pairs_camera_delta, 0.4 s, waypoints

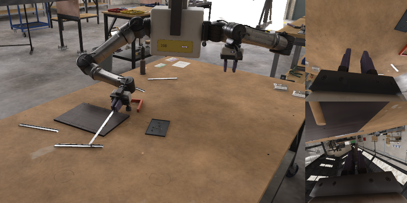R -185 31 1379, -31 68 -66, 94 16 -29, 10. L 357 -153 1300, -1 90 43, -98 -9 15, 29. Base. Camera 705, 2 -90 -43

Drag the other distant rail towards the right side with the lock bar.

R: position x=-1 y=-19 z=-11 rotation rx=-0.1 ry=+0.0 rz=+0.1 grip=-10 | L: position x=+0 y=+0 z=-1 rotation rx=-0.1 ry=+0.0 rz=+0.0 | base forward=+0 left=+0 turn_left=+0.0
